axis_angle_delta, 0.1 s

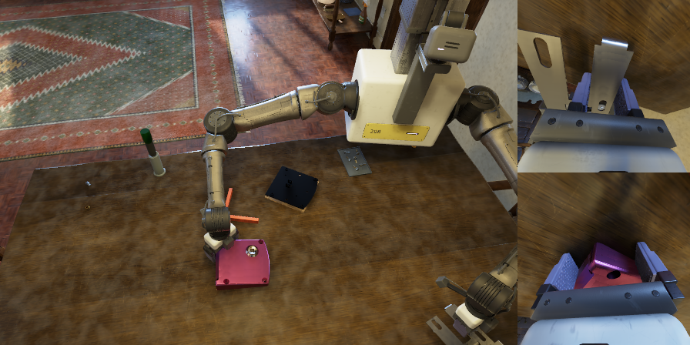R 444 -562 18, 1 -2 -100, -79 62 -1, 93. L 650 160 80, 14 9 -99, -54 84 0, 39. Base. Camera 986 -371 1095, -63 -7 -77, -10 100 -1

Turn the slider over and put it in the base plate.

right position: 0.7 4.2 0.1; rotation: 0.64 0.03 0.77 1.3; gripper: 9.2
left position: 0.1 0.2 0.2; rotation: -0.02 -0.98 -0.18 0.3; gripper: 2.8
base: 0.0 0.0 0.0
